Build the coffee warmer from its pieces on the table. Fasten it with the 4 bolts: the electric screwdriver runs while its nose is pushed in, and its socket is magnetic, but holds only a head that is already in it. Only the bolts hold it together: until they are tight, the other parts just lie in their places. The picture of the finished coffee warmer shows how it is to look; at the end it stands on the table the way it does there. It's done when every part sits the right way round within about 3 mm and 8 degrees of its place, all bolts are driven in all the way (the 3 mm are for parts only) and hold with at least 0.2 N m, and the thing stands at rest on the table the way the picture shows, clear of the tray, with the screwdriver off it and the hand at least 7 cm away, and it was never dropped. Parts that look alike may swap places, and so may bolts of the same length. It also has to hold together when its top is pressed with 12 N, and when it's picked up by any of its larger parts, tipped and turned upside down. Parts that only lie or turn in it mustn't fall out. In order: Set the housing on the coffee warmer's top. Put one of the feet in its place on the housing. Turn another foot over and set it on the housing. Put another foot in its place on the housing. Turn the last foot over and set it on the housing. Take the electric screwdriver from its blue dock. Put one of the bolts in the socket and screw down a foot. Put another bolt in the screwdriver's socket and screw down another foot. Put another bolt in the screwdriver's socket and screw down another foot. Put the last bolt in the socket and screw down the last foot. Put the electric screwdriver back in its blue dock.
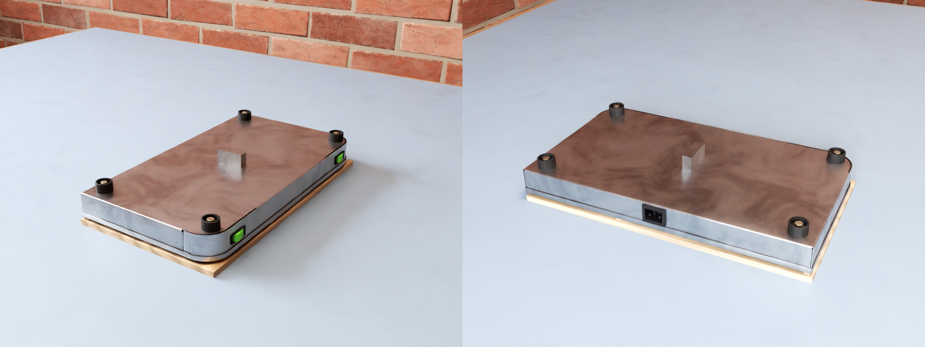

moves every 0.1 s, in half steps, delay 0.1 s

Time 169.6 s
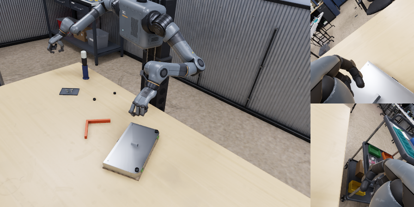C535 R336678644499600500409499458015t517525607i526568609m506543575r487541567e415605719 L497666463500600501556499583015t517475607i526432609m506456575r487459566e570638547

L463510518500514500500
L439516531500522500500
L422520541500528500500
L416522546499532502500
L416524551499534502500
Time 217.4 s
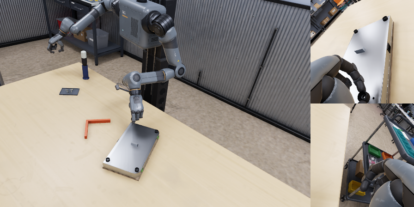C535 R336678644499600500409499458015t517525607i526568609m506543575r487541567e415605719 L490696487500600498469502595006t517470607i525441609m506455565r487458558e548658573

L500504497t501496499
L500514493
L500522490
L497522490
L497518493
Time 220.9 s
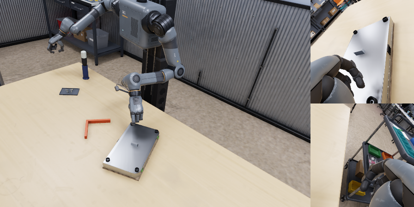C535 R336678644499600500409499458015t517525607i526568609m506543575r487541567e415605719 L490696485500600498469502595015t517476608i526432609m506456575r487460567e547658572

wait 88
Lt500501501i500498502m500500501
Lt500507509i501490511m500498514
Lt499520515i502475515m500482536
Lt500531513i503468511m500459546
Lt500529505i502474503m500448533
Lm500460513
Lm500474501
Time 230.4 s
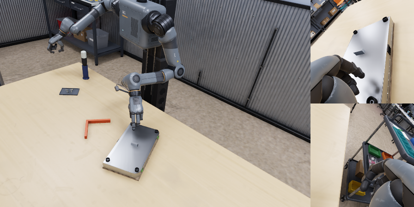C535 R336678644499600500409499458015t517525607i526568609m506543575r487541567e415605719 L490696485500600499469502595070t517501624i528401625m506430619r487460567e547658572

Lm500487499
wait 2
Lm500499500
hold
R500492500 L500492500e505490496
R500476500 L500476500e505474496
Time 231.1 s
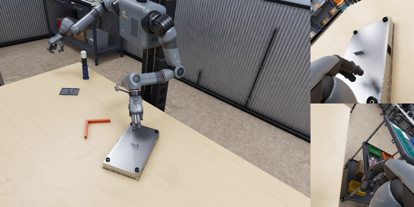C535 R336678644499600500409499458015t517525607i526568609m506543575r487541567e415605719 L490696485500600498469502595096t517513622i529394623m506393624r487460567e547658572

R500460500e500460500 L500460500e503458500
R502450501e500450500 L500450500e500448500
R502444501e500444500 L500446500e500442500
R500444500e500444500 L500446500e499440502
R498450499e500450497 L500450500e498442503
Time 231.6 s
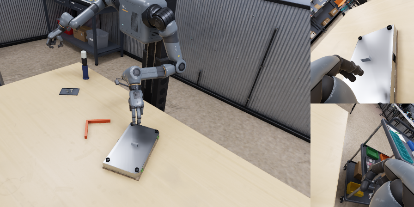C535 R336667644499600500409500458015t517525607i526568609m506543575r487541567e415594719 L489685485500600498469502595096t517513622i529394623m506393624r487460567e548648571

R500464500 L500464500e498452503
R500480500 L500480500
hold
L500500500
hold
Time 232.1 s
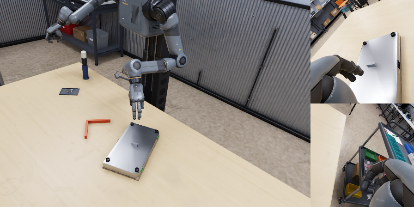C535 R336659644499600500409499458015t517525607i526568609m506543575r487541567e415586719 L490677485500600499469502595096t517513622i529394623m506393624r487460567e548640571

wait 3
R500500500
L499498502t500498501i500503502m500502500
L493486510500506500500t500497501i500505502
L485472521500516500500t500490503i499510503m500505501r500500498
L476454534500526500500t500479504i499514503m500511501r500500497e521484505
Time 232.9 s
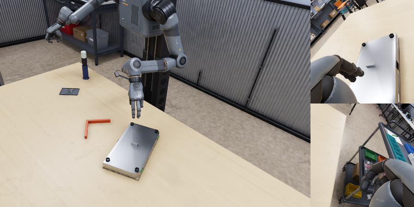C535 R336659643499600500409500458015t517525607i526568609m506543575r487541567e415586719 L488675487500600498472502596096t517510623i529398625m506395624r487460567e548640571

L469440544502532501500t501471504i499517502m500516501r500500497
L466434549502536501500t501467501i499517500m500517500r500500497
L463436550500538500500t501474499i499514499m500513499r500500497
L457442548500538500500t501483496i499510498m500510498r500500497
L452452547503536500500t501485492i499509497m500514496e506496475
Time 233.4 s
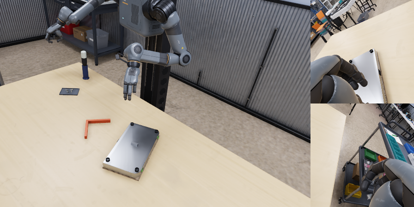C535 R336659644499600500409499458015t517525607i526568609m506543575r487541567e415585719 L479659499500600498504502600035t518470626i526422626m506416625r487460562e553636572

L446458545503536500500t500496495i500503498m500508498r500499500
L442466545503538500500t499506499i500502499m500507500r500500504
L436474543500538500500t498521503i500495500m500497502r500500506
L433484543500536500500t499525503i501490501m500491502
L429492543502536501500
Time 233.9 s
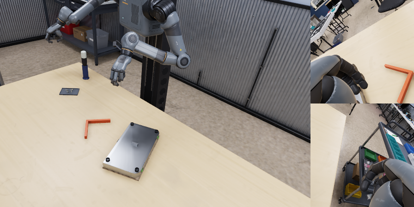C535 R336659644499600500409499458015t517525607i526568609m506543575r487541567e415585719 L464650511500600499537501593033t517474623i526426624m506425624r487460565e552637564

L421498543502538501500
L419500543502538501500
L420498541502536501500
L425498548502536501500
L430500554502538501500
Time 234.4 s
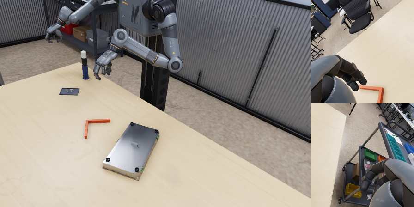C535 R336659644499600500409499458015t517525607i526568609m506543575r487541567e415585719 L443649522500600500566500575054t517489624i527418625m506418625r487459566e540640555

L440500561502538501500
L446500567500536500500
L448500571500536500500
L447500573502538501500
L447500573502538501500
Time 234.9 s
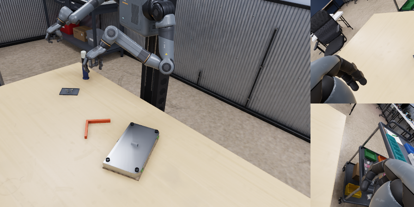C535 R336659644499600500409499458015t517525607i526568609m506543575r487541567e415585719 L427649540500600500588500548054t517489624i527418625m506418625r487459566e529642550

L448500574502536501500e454500482
L454500575502536501500
L459500579500538500500
L467500582500538500500
L473500584503536500500
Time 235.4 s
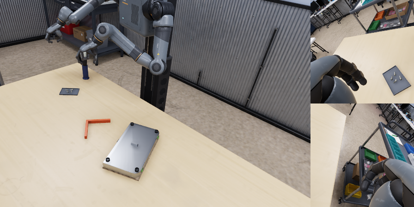C535 R336659644499600500409499458015t517525607i526568609m506543575r487541567e415585719 L415650558500600500598500518054t517489624i527418625m506418625r487459566e517642546

L479500586503536500500
L482500588502536501500
L481500587500538500500
L477500584500538500500e450490492
L473500584502536501500e441478473
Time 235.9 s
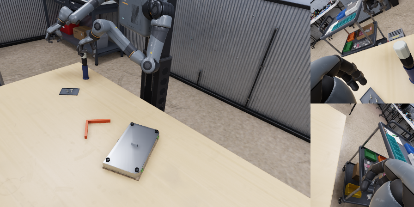C535 R336659644499600500409499458015t517525607i526568609m506543575r487541567e415585719 L409650581501600500599499484054t517489624i527418625m506418625r487459566e506641547

L469500583502536501500e427466458
L464498580502538501500e412450451
L459500576501538498500e406440456
L458500573501534498500e414448484
L461500570503532500500
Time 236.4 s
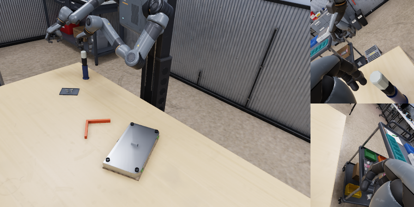C535 R336659643499600501409499458015t517525607i526568609m506543575r487541567e415585719 L399650605501600499585498448054t517489624i527418625m506418625r487459566e485631537

L470498557502526501500
L479498537502516501500
L489500516502508501500
L497500505
L500498500502500501500
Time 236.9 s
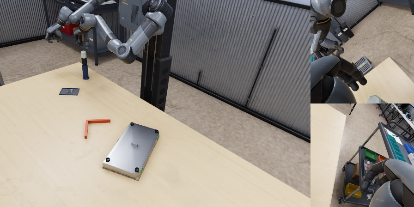C535 R336659644499600500409499458015t517525607i526568609m506543575r487541567e415585719 L393650616501600499575498434054t517489624i527418625m506418625r487459566e473625541

hold
hold
hold
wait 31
L501502498500502500500
L501510498500512500500
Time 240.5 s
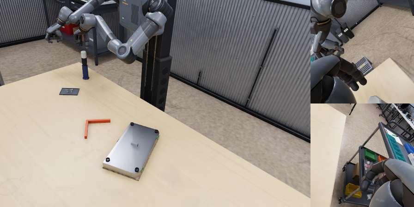C535 R336659644499600500409499458015t517525607i526568609m506543575r487541567e415585719 L393650616501600500575499434054t517489624i527418625m506418625r487459566e473625541

L498518499500522500500
L498524499500530500500
L500528500500536500500
L501532498500536500500
L501538498500530500500
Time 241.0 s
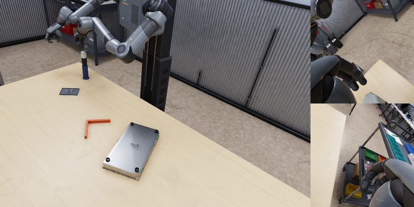C535 R336659644499600500409499458015t517525607i526568609m506543575r487541567e415585719 L393655616501600499559499420054t517489624i527418625m506418625r487459566e472623539

L501548498500518500500
L500554500500508500500
L500558500
L501556498
L501546498
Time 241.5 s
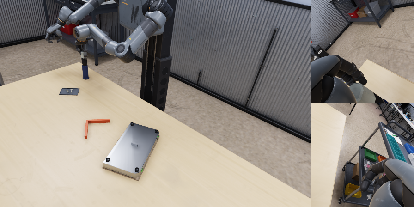C535 R336659644499600500409499458015t517525607i526568609m506543575r487541567e415585719 L393668616501600499546499411054t517489624i527418625m506418625r487459566e472623540

L500532500
L500516500
hold
hold
hold
hold
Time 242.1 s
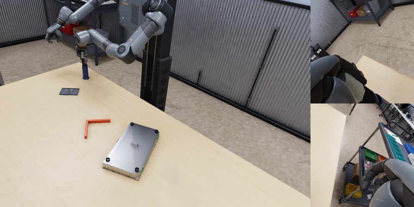C535 R336659644499600500409499458015t517525607i526568609m506543575r487541567e415585719 L393675616501600499546499411054t517489624i527418625m506418625r487459566e473625541

L500502500
L500506500
L502508501
L502508501
L500508500
L500508500
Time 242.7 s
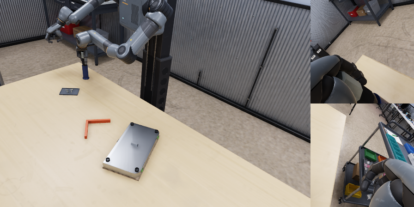C535 R336659644499600500409499458015t517525607i526568609m506543575r487541567e415585719 L393677616501600499547499411054t517489624i527418625m506418625r487459566e473625541

L500508500
L500510500
L500500500
L501498498
hold
